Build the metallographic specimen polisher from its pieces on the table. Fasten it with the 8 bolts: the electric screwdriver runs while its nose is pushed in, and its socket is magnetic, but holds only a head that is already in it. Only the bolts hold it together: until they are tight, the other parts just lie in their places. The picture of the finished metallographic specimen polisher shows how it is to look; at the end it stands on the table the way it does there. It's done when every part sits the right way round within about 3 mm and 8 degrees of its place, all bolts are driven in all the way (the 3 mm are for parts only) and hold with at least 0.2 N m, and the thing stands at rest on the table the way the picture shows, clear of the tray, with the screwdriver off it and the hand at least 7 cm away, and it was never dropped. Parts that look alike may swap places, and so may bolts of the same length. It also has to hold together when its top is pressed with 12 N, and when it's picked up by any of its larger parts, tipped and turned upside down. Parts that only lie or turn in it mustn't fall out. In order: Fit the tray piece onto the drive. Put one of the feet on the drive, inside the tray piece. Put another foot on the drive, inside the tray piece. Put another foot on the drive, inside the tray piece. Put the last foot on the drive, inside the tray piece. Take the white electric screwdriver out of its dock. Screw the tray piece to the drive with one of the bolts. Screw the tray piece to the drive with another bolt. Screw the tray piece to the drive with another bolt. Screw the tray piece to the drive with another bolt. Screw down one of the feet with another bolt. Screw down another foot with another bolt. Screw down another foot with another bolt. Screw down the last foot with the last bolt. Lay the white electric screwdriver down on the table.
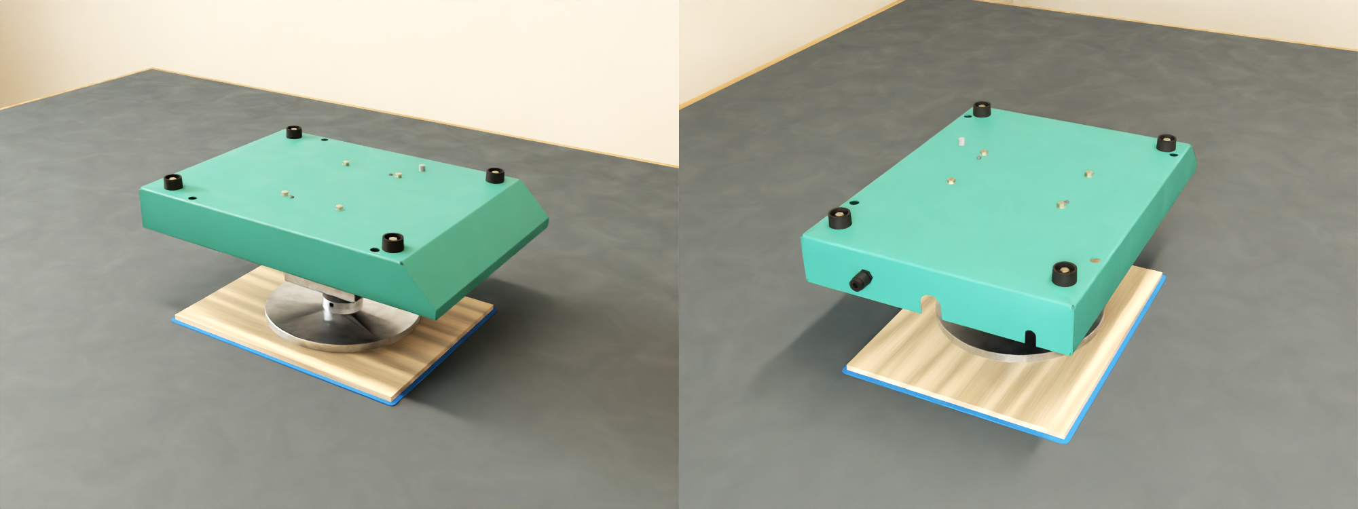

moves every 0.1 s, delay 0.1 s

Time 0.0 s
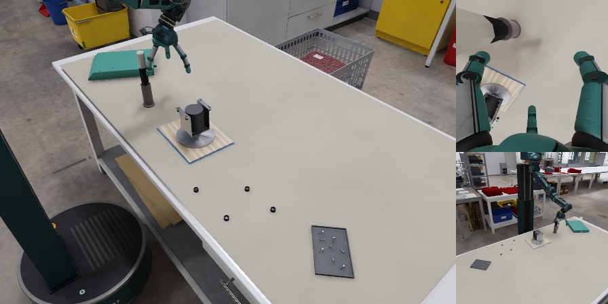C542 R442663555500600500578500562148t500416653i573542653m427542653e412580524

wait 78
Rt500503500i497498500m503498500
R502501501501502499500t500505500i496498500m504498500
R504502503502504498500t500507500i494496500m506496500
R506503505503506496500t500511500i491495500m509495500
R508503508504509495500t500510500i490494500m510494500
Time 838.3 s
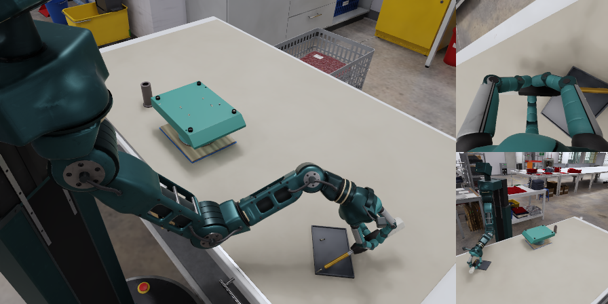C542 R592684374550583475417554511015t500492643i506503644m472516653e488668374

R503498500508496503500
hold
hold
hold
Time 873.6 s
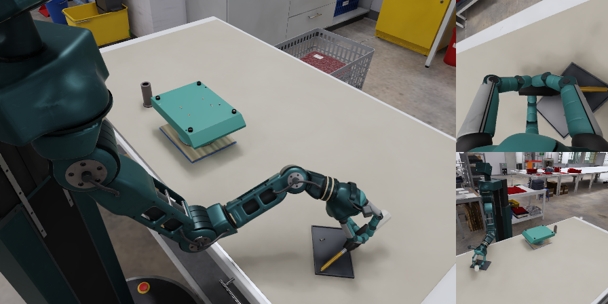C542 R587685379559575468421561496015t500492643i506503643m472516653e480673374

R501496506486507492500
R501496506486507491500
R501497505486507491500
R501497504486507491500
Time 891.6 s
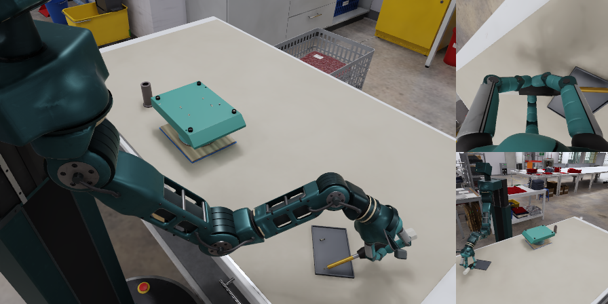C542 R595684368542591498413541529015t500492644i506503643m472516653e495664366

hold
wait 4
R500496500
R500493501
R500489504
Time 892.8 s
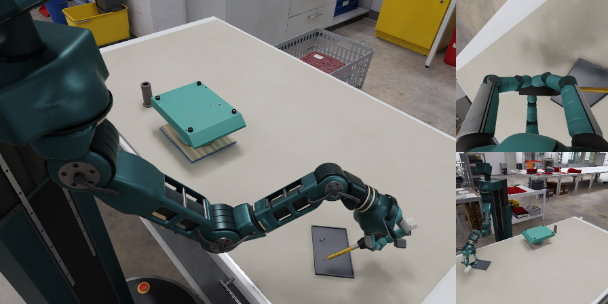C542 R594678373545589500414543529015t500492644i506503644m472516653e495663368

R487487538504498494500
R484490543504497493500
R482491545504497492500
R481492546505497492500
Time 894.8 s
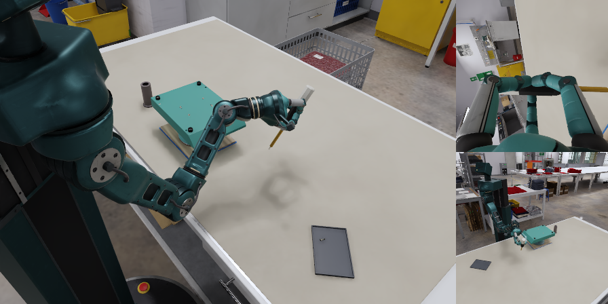C542 R550652467575546548438574526015t500492644i506503643m472516653e465672396

R470485537505493493500
R470485536505492493500
R470485536506491493500
R470486535506492494500
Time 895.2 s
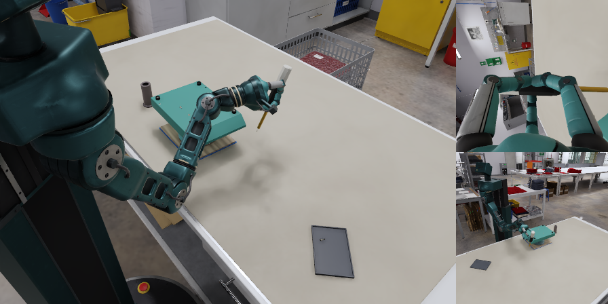C542 R537646484573534559443578525015t500492644i506503643m472516653e460671400

R470485534505492494500
R469484534505491494500
R468483533505491494500
R467483532505491494500
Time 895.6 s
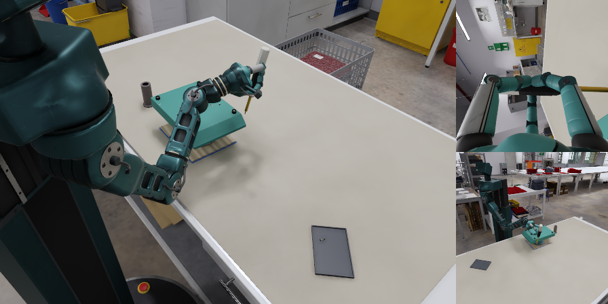C542 R524639499567522570447582524015t500492644i506503643m472516653e456669405

R465483531504491494500
R463484530504491494500
R463485528504490495500
R462486526504490495500
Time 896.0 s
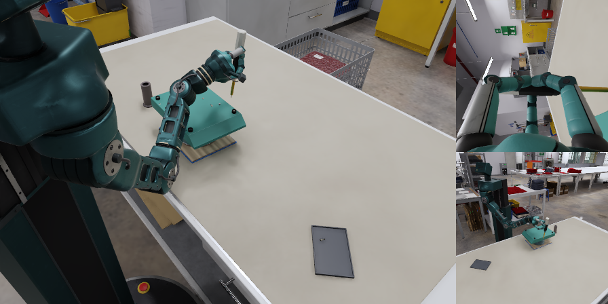C542 R508632513559512580452585523015t500492644i506503643m472516653e452666411

R462486524504491495500
R461486523504491496500
R461486523504490496500
R463490520503491496500
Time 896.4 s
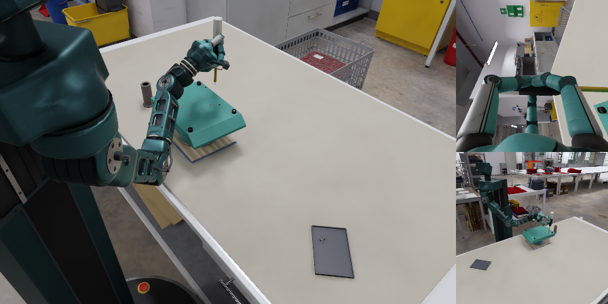C542 R490626524547503588455587521015t500492644i506503643m472516653e448663415

R468496517502493497500
R475500513502494498500
R482505509501495499500
R490507504501497499500
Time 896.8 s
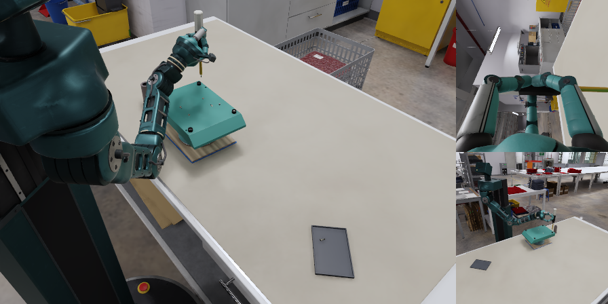C542 R477625532538499592456588519015t500492644i506503643m472516653e444660418

R495508501
R499507500
R500505499
hold
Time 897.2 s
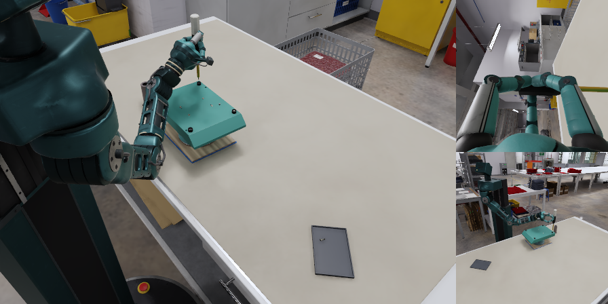C542 R475628533536498593457588519015t500492644i506503643m472516653e443661418

hold
hold
hold
hold
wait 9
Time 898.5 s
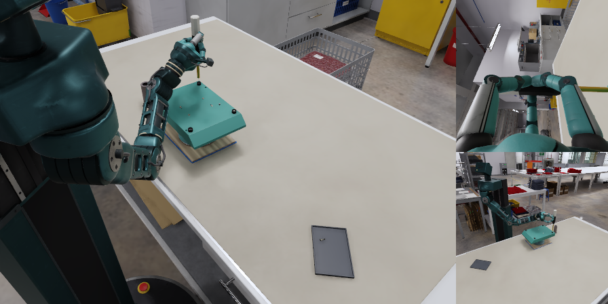C542 R475629532536498593457588519015t500492644i506503643m472516653e443661418

hold
hold
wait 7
R500500499
R500502499
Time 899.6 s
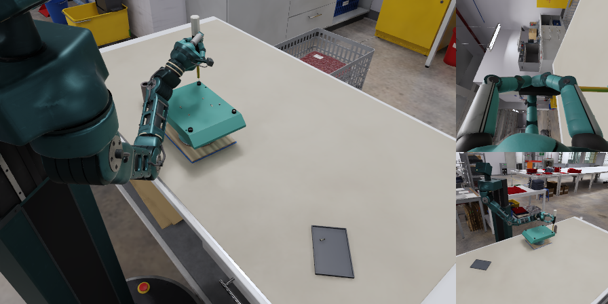C542 R475629532536498593457588519015t500492644i506503643m472516653e443661418

R500503499
R500503500
R500502500
R500502500
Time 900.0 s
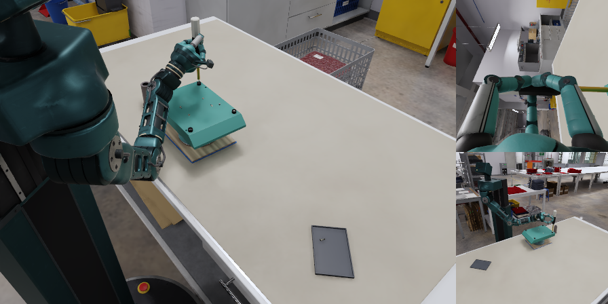C542 R476631532536498593457588519015t500492644i506503643m472516653e443661417

hold
R500501499
R500501499
hold
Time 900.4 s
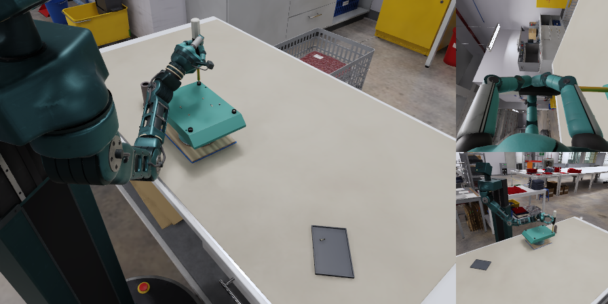C542 R476632532536498593457588519015t500492644i506503643m472516653e443661417

R500500500
R500501500
R500501500
R500501500
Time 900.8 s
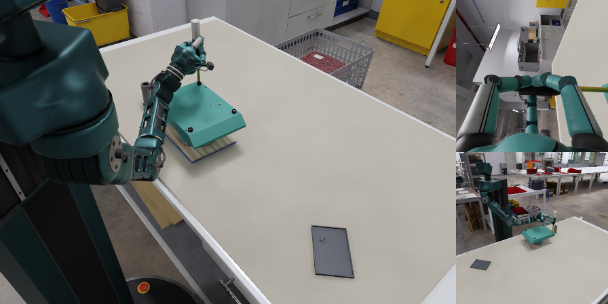C542 R476632533536498593457588519015t500492644i506503643m472516653e443661417

R499501500
R499500500
hold
R500500500
hold
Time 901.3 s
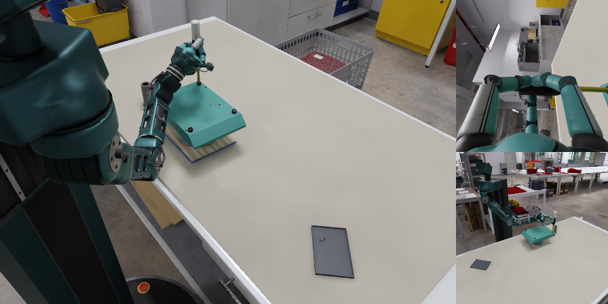C542 R475633533536498593457588519015t500492644i506503643m472516653e443661417

R500500499
R500500499
hold
R500500500
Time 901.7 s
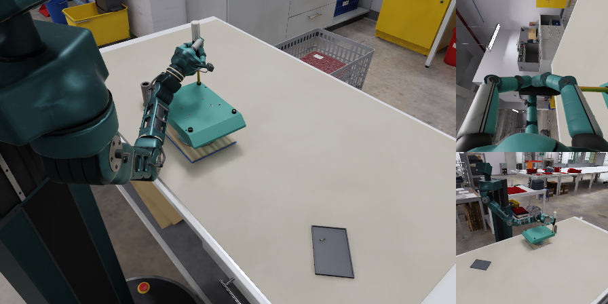C542 R476634533536498593457588519015t500492644i506503643m472516653e443661417

hold
hold
hold
hold
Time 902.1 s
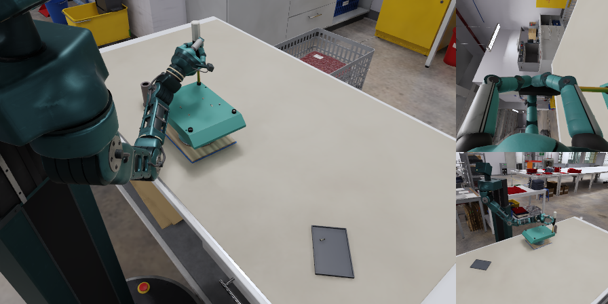C542 R476634533536498593457588519015t500492644i506503643m472516653e443661417

hold
hold
hold
hold
hold
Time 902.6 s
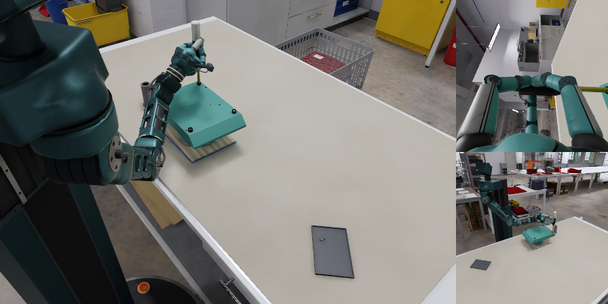C542 R476634533536498593457588519015t500492644i506503643m472516653e443661417

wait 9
R500502499
R500503499
R499505499
R500506500
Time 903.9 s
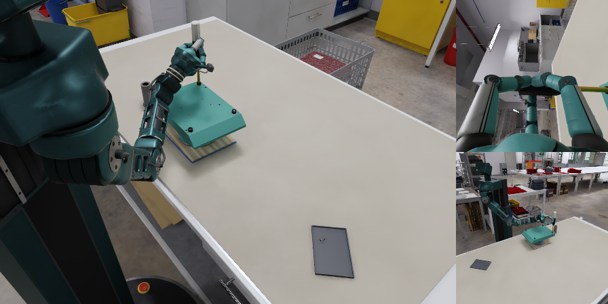C542 R476634533536498593457588519015t500492644i506503643m472516653e443661417

R500506500
hold
R500505500
hold
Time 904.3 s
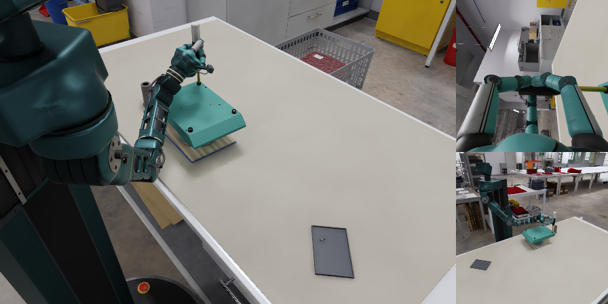C542 R475634532537497593457588520015t500492644i506503643m472516653e443662417

R500505501
hold
hold
hold
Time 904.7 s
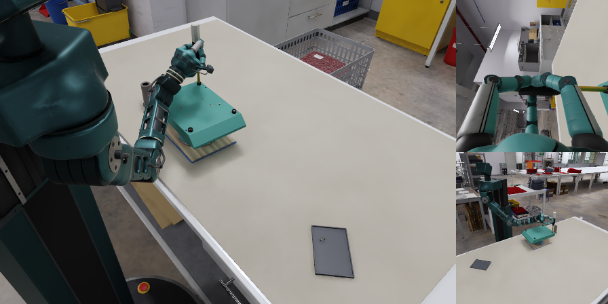C542 R475634532536497593457588520015t500492644i506503643m472516653e443662417

hold
hold
R501505501
hold
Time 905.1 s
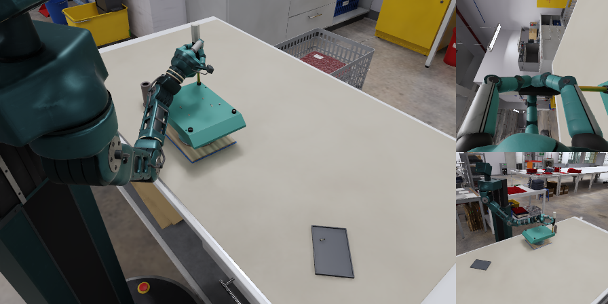C542 R475634532536497593457588520015t500492644i506503643m472516653e443662417

hold
R500505501
hold
hold
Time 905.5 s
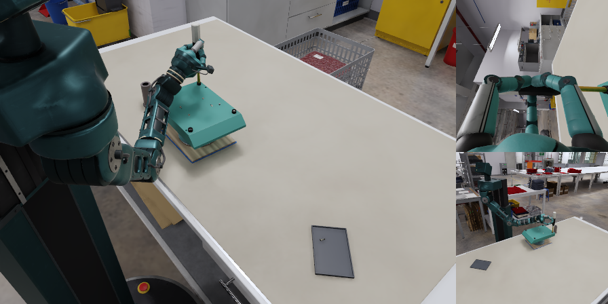C542 R476635532536497593457588520015t500492644i506503643m472516653e443662417

hold
hold
R500505501
hold
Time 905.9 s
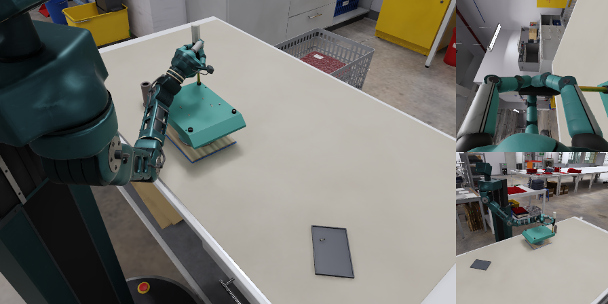C542 R476635532536497593457588520015t500492644i506503643m472516653e443662417

R500505501
hold
hold
hold
